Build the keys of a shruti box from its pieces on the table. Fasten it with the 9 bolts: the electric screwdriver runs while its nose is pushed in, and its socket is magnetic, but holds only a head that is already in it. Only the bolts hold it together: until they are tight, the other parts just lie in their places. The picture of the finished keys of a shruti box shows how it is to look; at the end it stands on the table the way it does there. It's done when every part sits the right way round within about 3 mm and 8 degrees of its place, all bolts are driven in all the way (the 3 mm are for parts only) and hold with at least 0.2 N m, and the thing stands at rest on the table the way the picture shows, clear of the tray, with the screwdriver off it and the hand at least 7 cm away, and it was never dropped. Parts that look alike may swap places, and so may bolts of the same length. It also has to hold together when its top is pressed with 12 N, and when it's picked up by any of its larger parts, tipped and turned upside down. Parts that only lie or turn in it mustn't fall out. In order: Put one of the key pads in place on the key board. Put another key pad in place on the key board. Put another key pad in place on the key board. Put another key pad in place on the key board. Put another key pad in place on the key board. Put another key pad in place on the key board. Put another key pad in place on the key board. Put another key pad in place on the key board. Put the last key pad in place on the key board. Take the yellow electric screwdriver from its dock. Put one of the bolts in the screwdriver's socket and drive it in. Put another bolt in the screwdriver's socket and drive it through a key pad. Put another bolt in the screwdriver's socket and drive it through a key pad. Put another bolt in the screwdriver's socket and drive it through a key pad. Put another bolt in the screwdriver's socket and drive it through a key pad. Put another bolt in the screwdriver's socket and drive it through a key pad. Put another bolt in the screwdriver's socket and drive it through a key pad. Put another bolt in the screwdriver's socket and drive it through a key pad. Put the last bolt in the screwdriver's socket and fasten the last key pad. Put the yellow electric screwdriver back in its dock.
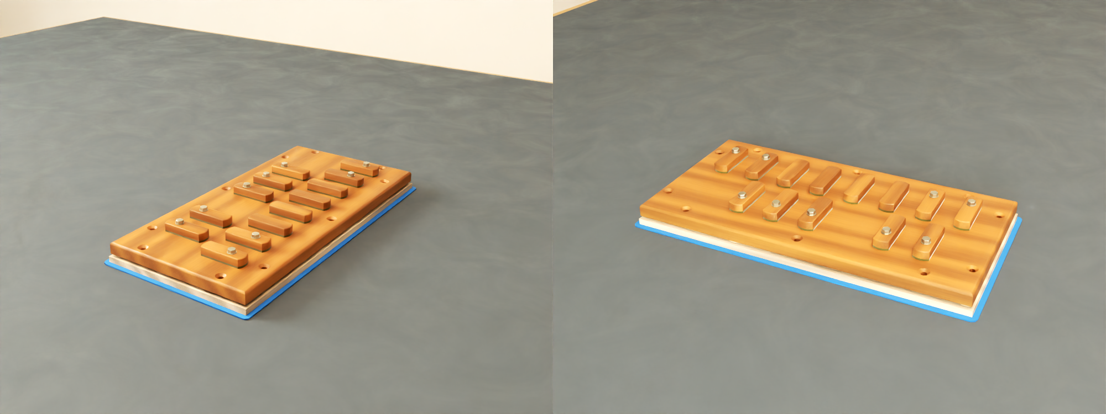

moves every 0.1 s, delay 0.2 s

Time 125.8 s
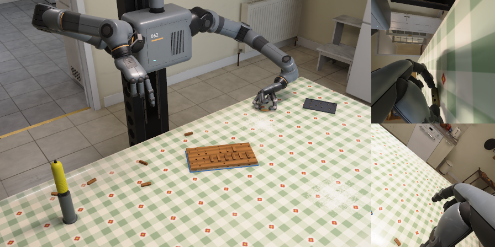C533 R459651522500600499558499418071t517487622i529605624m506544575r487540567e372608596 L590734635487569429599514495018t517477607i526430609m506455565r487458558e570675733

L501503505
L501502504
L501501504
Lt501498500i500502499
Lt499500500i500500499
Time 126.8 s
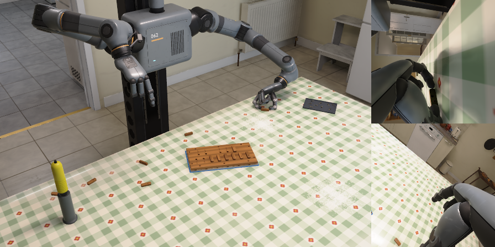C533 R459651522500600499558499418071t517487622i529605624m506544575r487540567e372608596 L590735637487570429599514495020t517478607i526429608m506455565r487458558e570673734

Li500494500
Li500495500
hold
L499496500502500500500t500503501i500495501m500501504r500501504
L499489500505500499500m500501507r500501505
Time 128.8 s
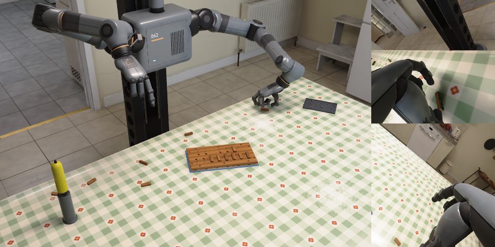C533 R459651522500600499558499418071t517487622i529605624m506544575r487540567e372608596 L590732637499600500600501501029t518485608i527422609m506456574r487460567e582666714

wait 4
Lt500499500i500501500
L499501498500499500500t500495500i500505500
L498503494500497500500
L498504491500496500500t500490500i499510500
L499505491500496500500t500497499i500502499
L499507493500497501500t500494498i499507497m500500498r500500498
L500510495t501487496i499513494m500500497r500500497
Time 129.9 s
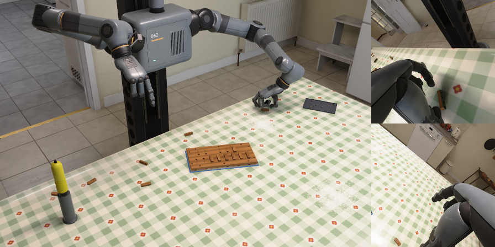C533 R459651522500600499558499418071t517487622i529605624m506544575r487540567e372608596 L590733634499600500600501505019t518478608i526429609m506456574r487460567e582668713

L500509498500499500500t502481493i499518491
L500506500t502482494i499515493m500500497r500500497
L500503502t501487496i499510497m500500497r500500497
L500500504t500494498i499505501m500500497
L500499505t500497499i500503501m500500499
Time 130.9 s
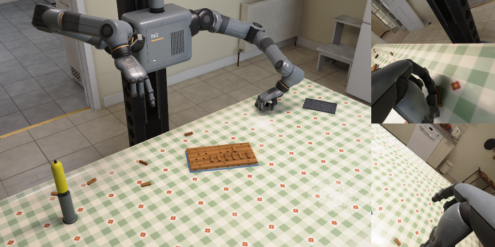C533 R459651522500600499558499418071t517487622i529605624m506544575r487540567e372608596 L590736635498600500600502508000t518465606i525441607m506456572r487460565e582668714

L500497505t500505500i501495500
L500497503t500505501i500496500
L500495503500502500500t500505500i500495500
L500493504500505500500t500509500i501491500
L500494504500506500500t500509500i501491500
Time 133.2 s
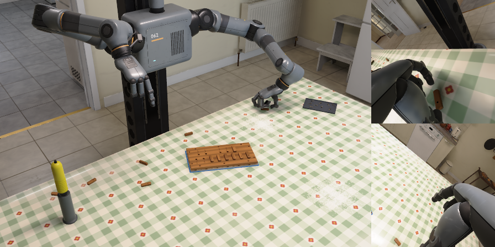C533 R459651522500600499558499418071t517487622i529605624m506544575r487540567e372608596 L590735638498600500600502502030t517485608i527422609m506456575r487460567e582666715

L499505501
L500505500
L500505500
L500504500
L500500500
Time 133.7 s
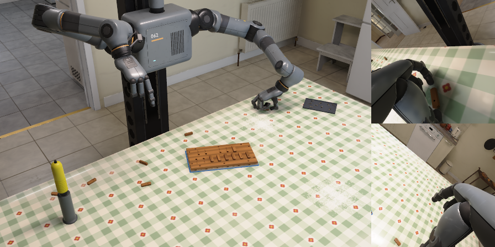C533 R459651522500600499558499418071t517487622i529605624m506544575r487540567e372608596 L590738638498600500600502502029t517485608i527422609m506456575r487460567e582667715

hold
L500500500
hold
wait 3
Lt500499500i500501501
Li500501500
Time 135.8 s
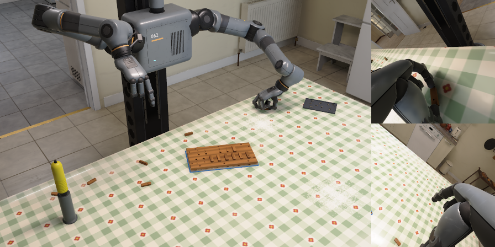C533 R459651522500600499558499418071t517487622i529605624m506544575r487540567e372608596 L590736638498600500600502502017t516477608i526430608m506456566r487459558e582666715

L500492500
Lr500498499
hold
hold
hold
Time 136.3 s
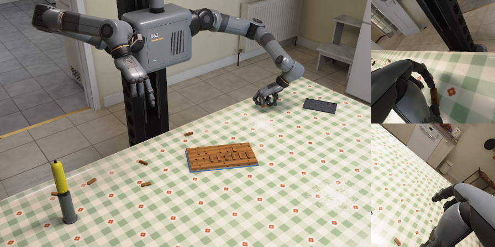C533 R459651522500600499558499418071t517487622i529605624m506544575r487540567e372608596 L590732638498600501600502502018t516477608i526430609m506455564r486457556e582665716

hold
hold
Li499511496
hold
hold
Lt503490497
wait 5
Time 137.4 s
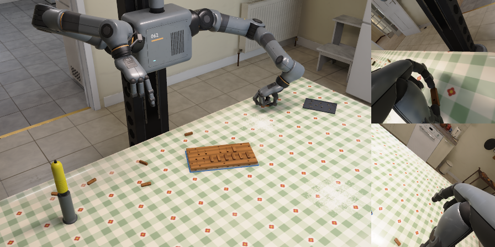C533 R459651522500600499558499418071t517487622i529605624m506544575r487540567e372608596 L590732638498600500600502502018t517477608i526430609m506455564r486457556e582665716

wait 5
L500497500
L498485499
L496472496500499500500
L491462488500495500500
L484460480500491500500
L477467471500485500500
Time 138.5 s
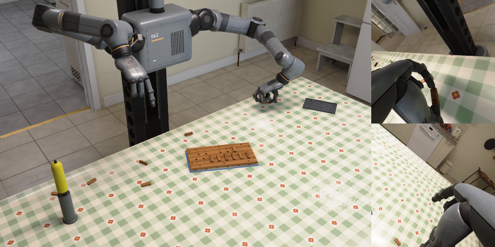C533 R459651522500600499558499418071t517487622i529605624m506544575r487540567e372608596 L589724637498600500600502503018t517477608i526430609m506455564r486457556e583661717

L471479466500479501500
L467490463500475501500e501501496
L467498463499474501500
L466501462499473501500
L466502461499473500500
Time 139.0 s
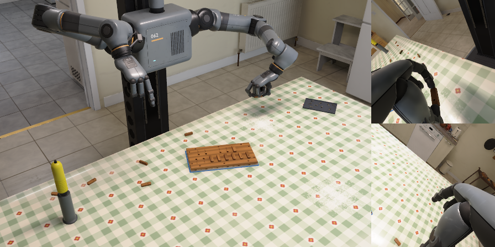C533 R459651522500600499558499418071t517487622i529605624m506544575r487540567e372608596 L575711621498600501593501537018t517477608i526430609m506455564r486457556e584660714

L466502461499473500500
L466503461499473500500
L466502460498473500500
L466501459498473500500
L466500460498473500500
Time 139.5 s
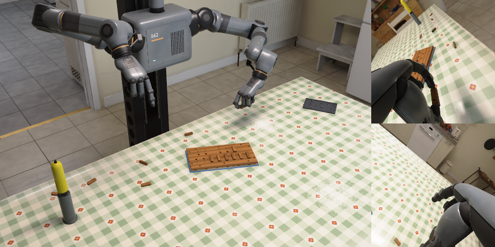C533 R459651522500600499558499418071t517487622i529605624m506544575r487540567e372608596 L558713601498600500563501577018t517477608i526430609m506455564r486457556e584667705

L466499461499473500500
L466499461499473499500
L467499460498473499500
L466500460498473499500
L466501460499473499500
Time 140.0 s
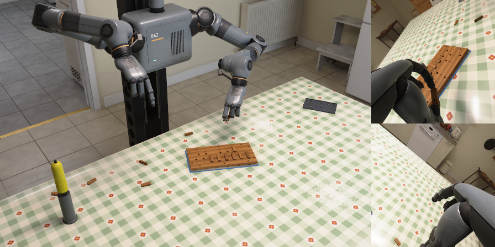C533 R459651522500600499558499418071t517487622i529605624m506544575r487540567e372608596 L540712581498600498519502598018t517477608i526430609m506455564r486457556e578682683

L467505460499474499500
L469512462499476499500
L474525469499481499500
L480536478499488499500
L488537487
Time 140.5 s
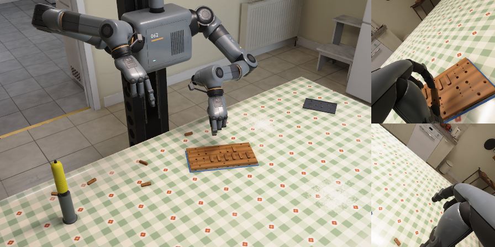C533 R459651522500600499558499418071t517487622i529605624m506544575r487540567e372608596 L522715561499600497472503596018t517477608i526430609m506455564r486457556e560690658

L495530494500498499500e492506498
L499518499
L499506500
hold
hold
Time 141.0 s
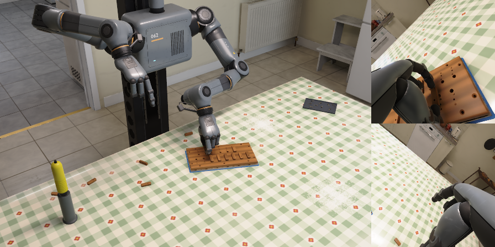C533 R459651522500600499558499418071t517487622i529605624m506544575r487540567e372609596 L518730556500600497465503593018t517477608i526430609m506455564r486457556e555693655

hold
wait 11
L500501501500501500500
L500503501500503500500
L500505502500504500500
L500505501
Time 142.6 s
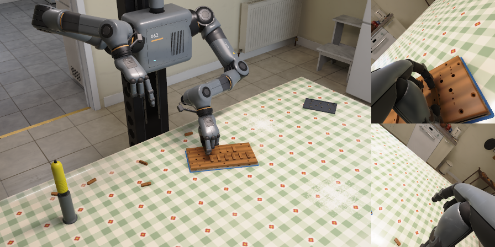C533 R459651522500600499558499418071t517487622i529605624m506544575r487540567e372609596 L518730556501600497467503594018t517477608i526430609m506455564r486457556e555693656

L500504501
L499503500
L500503500
L500503500
Li499510495
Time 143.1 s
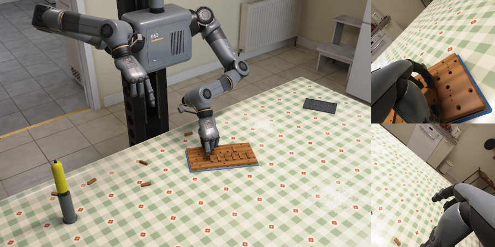C533 R459651522500600499558499418071t517487622i529605624m506544575r487540567e372609596 L518732556501600497469503595018t517477608i526430609m506455564r486457556e556693657

hold
hold
hold
hold
hold
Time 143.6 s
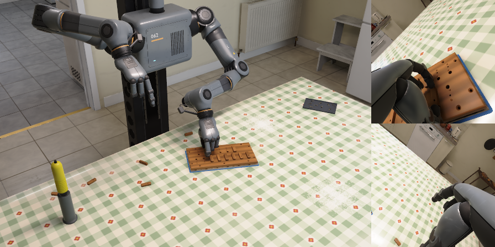C533 R459651522500600499558499418071t517487622i529605624m506544575r487540567e372609596 L518733556501600497468503595018t517477608i526430608m506455564r486457556e556693657

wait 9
Lt501495499i500505498
Lt500501500i500501500
Li500499500
Lt500502500i500498500
Lt500503500i500497500
Lt500504500i500497500
Li500497500
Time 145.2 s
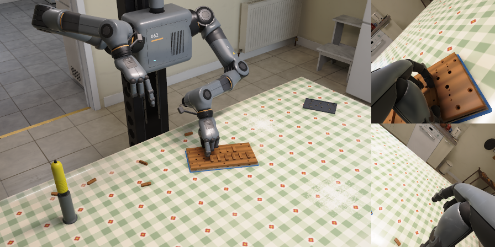C533 R459651522500600499558499418071t517487622i529605624m506544575r487540567e372609596 L517733556500600497469503595021t517479608i526428608m506455564r486457556e555693657

Lm500501503r500501502
Li500499501m500501507r500501505
Li500499501m500502507r500501505
Lm500500507r500501505
Lm500500505r500501505
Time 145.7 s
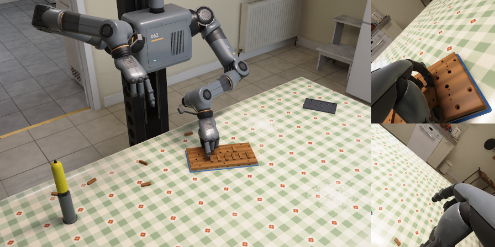C533 R459651522500600499558499418071t517487622i529605624m506544575r487540567e372609596 L517733556500600497469503595025t517482608i527425609m506457569r487458560e555693657

Lr500501504
Lr500501504
hold
Lm500500501
hold
hold
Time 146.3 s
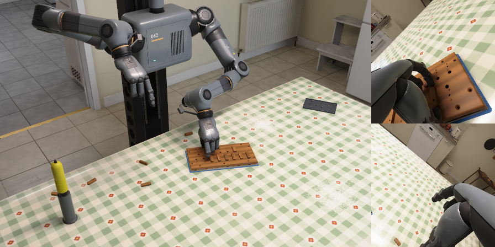C533 R459651522500600499558499418071t517487622i529605624m506544575r487540567e372609596 L517733556500600497469503595025t517482608i527425609m506457575r487460567e555693657

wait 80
L499494502500501500500
L497482505
L495473510500506500500
L491471519500516500500
L489477525501524500500t500501500i500499500e523489515
L489488526501528500500
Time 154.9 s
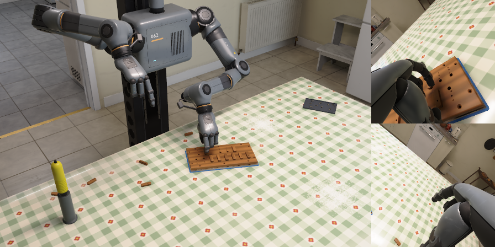C533 R459651522500600499558499418071t517487622i529605624m506544575r487540567e372609596 L516725559500600497476503597025t517482608i527425609m506457575r487460567e559692659

L489496525501530500500
L489499526501531501500i500499500
L490499526501531501500t501501500i500499500
L490500525501530500500
L489500525501530500500t500502500i500499500
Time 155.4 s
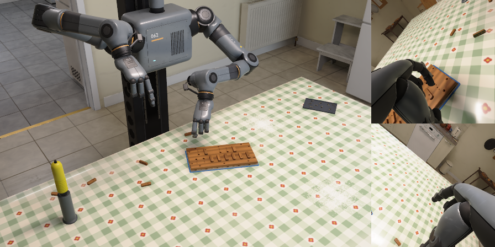C533 R459651522500600499558499418071t517487622i529605624m506544575r487540567e372608596 L510720572499600497529503596027t517483608i527424609m506457575r487460567e570686668

L488501525501530501500t500501500
L488506524501529501500t500501500i500499500
L488516524501527500500i500499500
L490523521501521500500
L493526514
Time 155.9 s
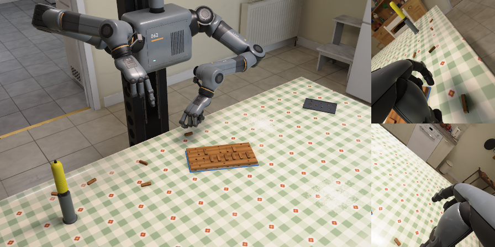C533 R459651522500600499558499418071t517487622i529605624m506544575r487540567e372608596 L504722585499600499574502567029t517485608i527423609m506457575r487460567e576679671

L497522507
L499511503
L499503501
hold
hold
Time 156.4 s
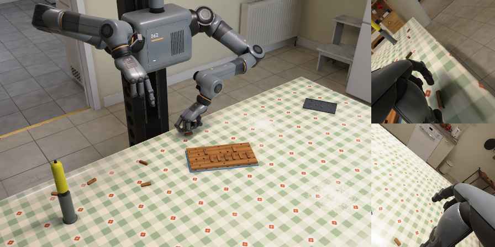C533 R459651522500600499558499418071t517487622i529605624m506544575r487540567e372608596 L501731590498600500582502557029t517485608i527422609m506457575r487460567e575681673

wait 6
L500500500500501500500
hold
L501501498500499500500t500495500i500505500
L502502495500497500500
L502504492500497500500t500490500i499510500
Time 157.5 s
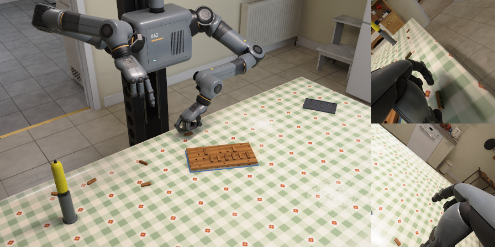C533 R459651522500600499558499418071t517487622i529605624m506544575r487540567e372608596 L501732590498600500583502556028t517485608i527423609m506457575r487460567e575681673

L502505491499497500500t500497499i500502499
L502506493499497500500t500494498i499506498m500500498r500500498
L502509496500498500500t501488496i499512495m500500497r500500497
L501509499t502481494i499518492
L500507500t502482494i499516493m500500497r500500497
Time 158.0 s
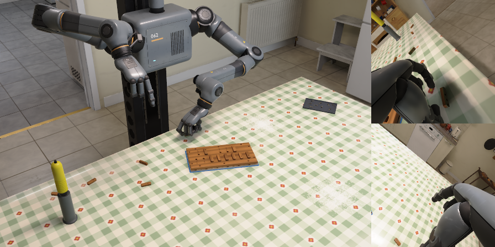C533 R459651522500600499558499418071t517487622i529605624m506544575r487540567e372608596 L502735586498600499580502561013t517474606i526434607m506457573r487460565e574683672

L499504502t501486496i499511496m500500497r500500497
L498501504t500493499i499505501m500500497r500500497
L498499505t500497500i500503501r500500499
L498498505t499504502i500497502m500500502r500500502
L498498505t499513505i501489504m500500505r500500505
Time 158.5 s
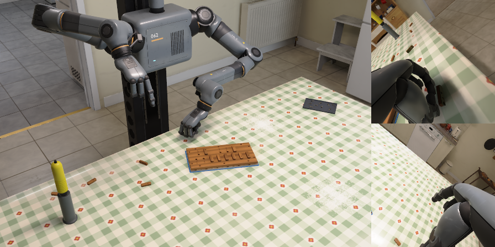C533 R459651522500600499558499418071t517487622i529605624m506544575r487540567e372608596 L502736587498600499579502561000t519458603i525447604m506457569r487460561e574684673

L498498505t499514503i501486505m500500505r500500505
L498498505t499509503i500493504
L498498505t500509501i501493501
L498497505t500505501
L498497503t500507501i501494500
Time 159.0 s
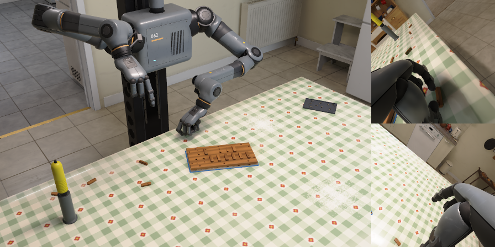C533 R459651522500600499558499418071t517487622i529605624m506544575r487540567e372608596 L501735590498600499579502561010t517472608i526435609m506457574r487460567e574684675

L499496503500501500500t500503500i500497500
L498494504500505500500t500508501i501493500
L498494503500506500500t500508501i501492500
Lt500507500
hold
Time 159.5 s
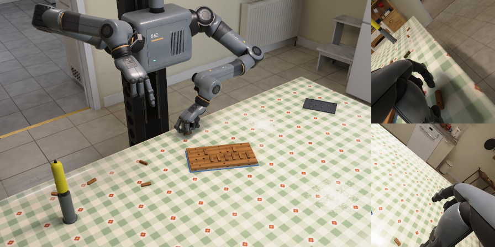C533 R459651522500600499558499418071t517487622i529605624m506544575r487540567e372608596 L500733592498600499583502556025t517482609i527425609m506457574r487460567e575683674

hold
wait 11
L500501500
L500503500
L500505500
L501505500
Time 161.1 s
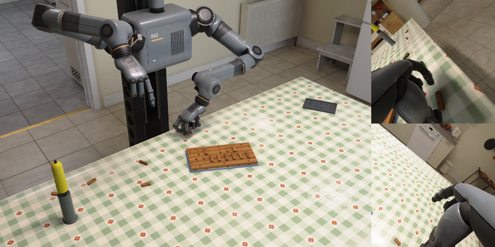C533 R459651522500600499558499418071t517487622i529605624m506544575r487540567e372608596 L500733591498600499583502556030t517485608i527422609m506457574r487460567e575683674

L501505500
L501505500
L500505500
L500504499
L500504499
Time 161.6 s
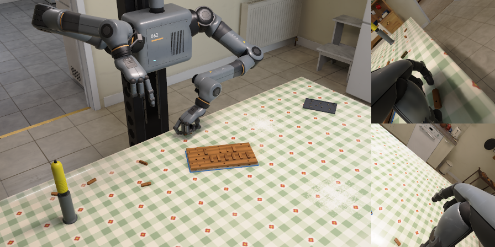C533 R459651522500600499558499418071t517487622i529605624m506544575r487540567e372608596 L500736591498600499583502556030t517485608i527422609m506457574r487460567e574684675

L500505500
L500505500
L500500500
hold
L500500500
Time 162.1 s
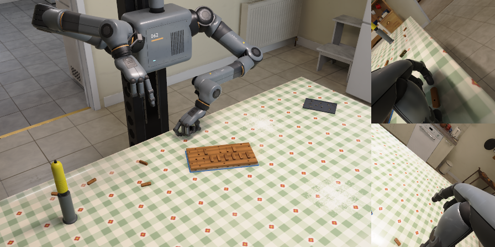C533 R459651523500600499558499418071t517487622i529605624m506544575r487540567e372608596 L500738591498600499583502556030t517485608i527422609m506457574r487460567e574684675

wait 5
Lt500498500i500501500
Lt500497500i500503500r500500499
L500501500t500494499i499506498m500500497r500500497
Lt500490498i499510497
Lt500489498i499510497m500500497r500500497
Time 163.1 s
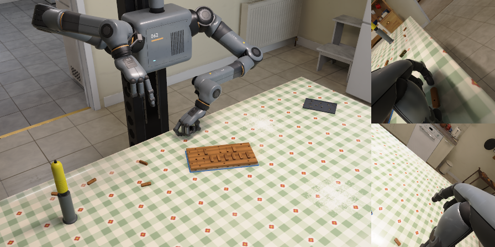C533 R459651522500600499558499418071t517487622i529605624m506544575r487540567e372608596 L500738591498600499583502556026t517483608i527425609m506457574r487460566e574684675

Lt501490498i500508498m500500497r500500497
Lt501491498i499507499m500500497r500500497
Lm500500497r500500497
Lt501491498i499509498m500500497r500500497
Lt502490497i499510497m500500497
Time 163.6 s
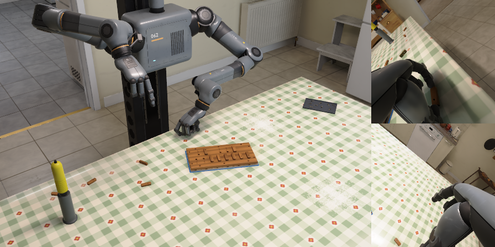C533 R459651522500600499558499418071t517487622i529605624m506544575r487540567e372608596 L500738591498600499583502556018t517477607i526430608m506456569r487459561e574684675

L500500500m500500497r500499497
L500499500m500500497
L500495500m500499498
L500491500r500499499
L499488500m500499499
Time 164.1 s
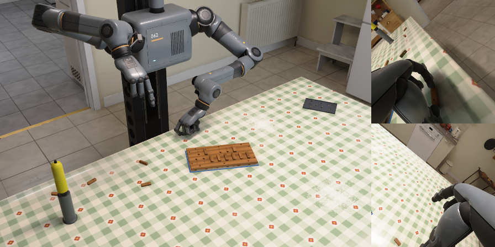C533 R459651522500600499558499418071t517487622i529605624m506544575r487540567e372608596 L500737591498600499583502556017t516477608i526430608m506456564r487459557e574684675

L500488500r500499499
L501490500
L500495500
hold
hold
